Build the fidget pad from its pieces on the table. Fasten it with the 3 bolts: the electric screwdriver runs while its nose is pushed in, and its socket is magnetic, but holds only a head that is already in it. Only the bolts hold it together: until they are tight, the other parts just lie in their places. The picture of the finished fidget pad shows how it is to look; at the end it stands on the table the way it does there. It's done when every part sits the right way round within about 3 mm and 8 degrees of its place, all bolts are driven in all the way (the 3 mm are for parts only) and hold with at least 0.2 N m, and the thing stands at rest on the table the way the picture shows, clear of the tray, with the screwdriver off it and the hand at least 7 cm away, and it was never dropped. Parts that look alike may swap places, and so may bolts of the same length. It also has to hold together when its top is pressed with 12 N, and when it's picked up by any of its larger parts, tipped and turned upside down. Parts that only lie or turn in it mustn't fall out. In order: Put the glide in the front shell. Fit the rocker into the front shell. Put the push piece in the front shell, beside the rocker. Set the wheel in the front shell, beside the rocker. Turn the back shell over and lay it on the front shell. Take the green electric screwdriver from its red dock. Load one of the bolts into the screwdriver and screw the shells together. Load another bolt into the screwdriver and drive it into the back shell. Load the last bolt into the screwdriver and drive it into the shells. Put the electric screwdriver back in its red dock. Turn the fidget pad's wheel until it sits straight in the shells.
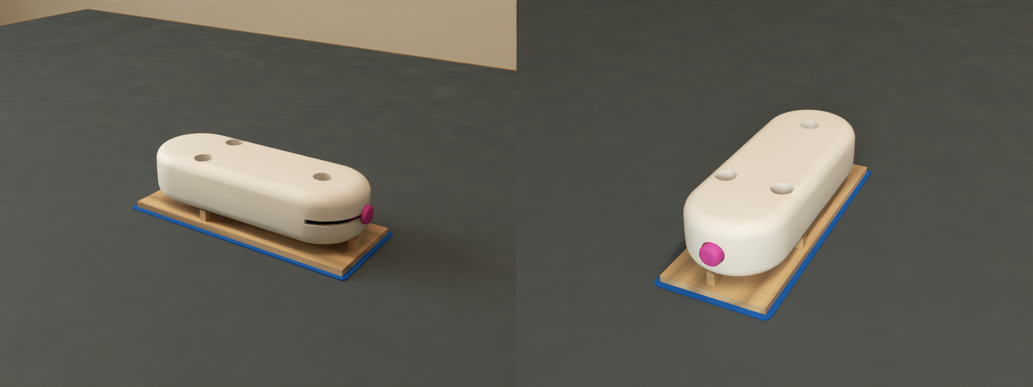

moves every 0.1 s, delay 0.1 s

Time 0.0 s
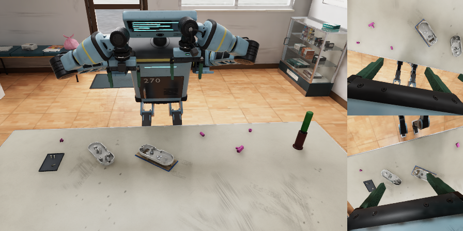C533 R447620495500600500600500506110e379601504 L515610495500600500400500494110e583586515

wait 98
R500500500500500500460
R495503499499500500460e493498504
R489508498497499500460e484496511
R479516495494498500460e471495520
R471524494492498500460e462497528
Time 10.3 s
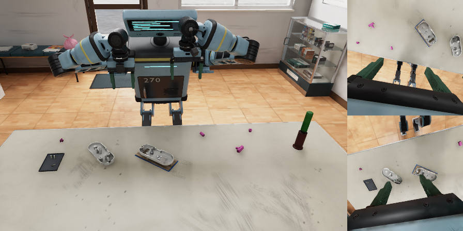C533 R444623494500600497600501507067e376599506 L515611495500600500400500494110e583586515

R466526491490497499466e459502533
R464532489490497499500
R463530488489497500500
R463527488488497500500
R462529488488497500500
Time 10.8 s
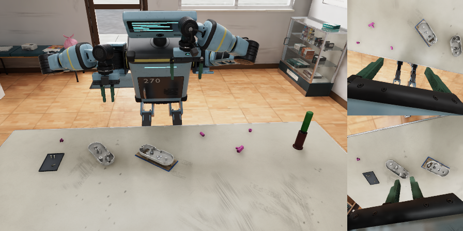C533 R425638489501598479599502512026e356605522 L515610495500600499400500494110e583586515

R461530488489497500500
R461529488489497501500
R461528488489497501500
R462529489489497501500
R461530490489497501500
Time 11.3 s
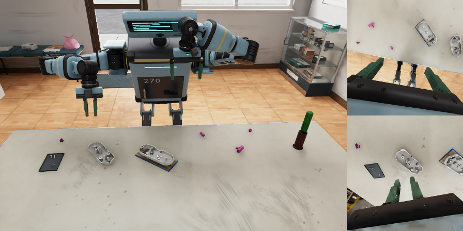C533 R404654483502591459598505517026e341615546 L515610495500600500400500494110e583586515

R461532491488497501500
R461533492488497501500
R462533492489497501500
R462532490489498500500
R461531489488498500500
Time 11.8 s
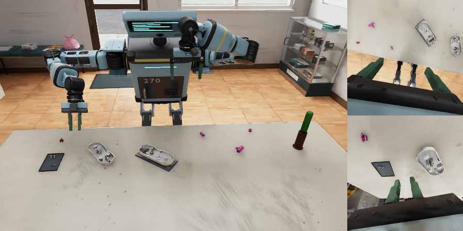C533 R383672478503581441597511521026e336616570 L515610495500600500400500494110e583586515

R460530489488498501500
R460528491489498501500
R462526491489498501500e500505508
R471521493492499501500
R481514494494499501500
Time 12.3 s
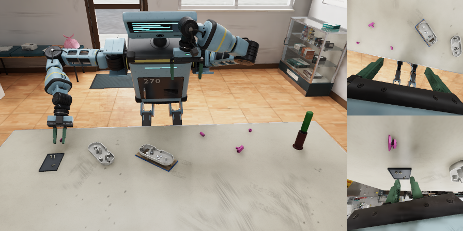C533 R363687473505567426596518522026e336615579 L515610495500600500400500494110e583587515

R490506496
hold
hold
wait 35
R500501499
R500501498
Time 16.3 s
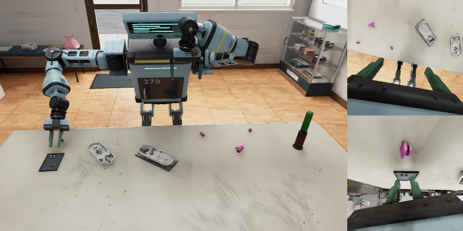C533 R359689472505565424596519522026e336617578 L515610495500600500400500494110e582587515

R501502496
R501503493
R501505491
R501506491
R502506492
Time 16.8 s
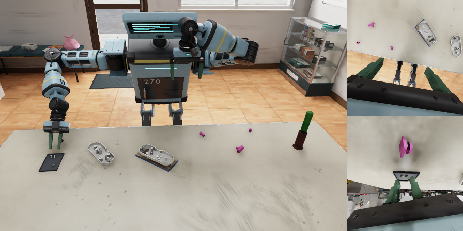C533 R360691469505565424596519522026e336618575 L515610495500600500400500494110e582587515

R502504494
R502502497
hold
hold
hold
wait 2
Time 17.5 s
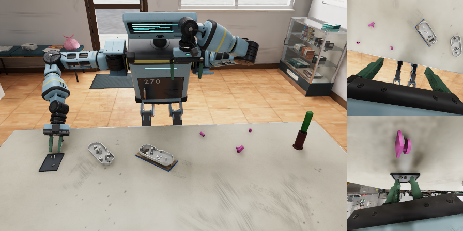C533 R360693467505565424596519522026e336619572 L515610495500600500400500494110e582587515

hold
hold
hold
hold
hold
hold
hold
R500500499
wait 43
R500499502
R500497504
R499494510501502499500
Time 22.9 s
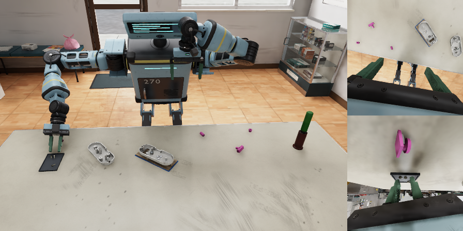C533 R360692467505565424596519522026e336619572 L515610495500600500400500494110e582587515

R498491517502504498500
R498491524505509497500
R498495529509514495500
R499497534512518494500
R499498537513522494500e502496518
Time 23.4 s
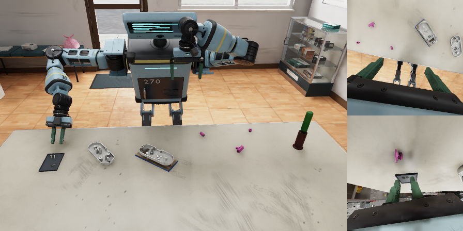C533 R360689479497572430599512508026e336615581 L515610495500600500400500494110e582587515

R499500536512522494500 Le500500500
R500503530510519495500e501499509
R499507520507514497500
R498514511505508498500
R497513502502504499500
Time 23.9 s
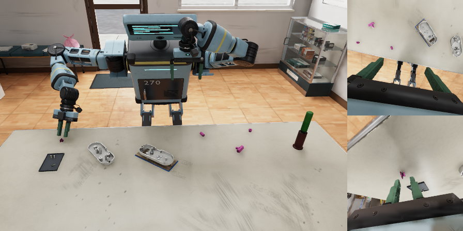C533 R359690494483584448597505476026e337614586 L515610495500600500400500494110e582588515

R498514498
R499511496
R499507497
R499503499
hold
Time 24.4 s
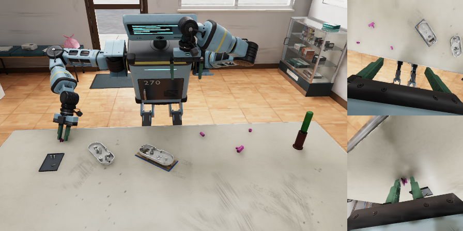C533 R358696493482584449597505474026e336615583 L515610495500600500400500494110e582588515

hold
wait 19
R500500499500500500474
hold
R500500500
hold
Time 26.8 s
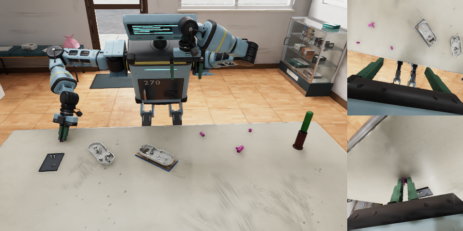C533 R358696493482584449597505474012e336615583 L515610495500600500400500494110e582588515

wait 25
R500499500
R500495500
R504490500502501498500
R513484500505502495500
R525482502509502491500
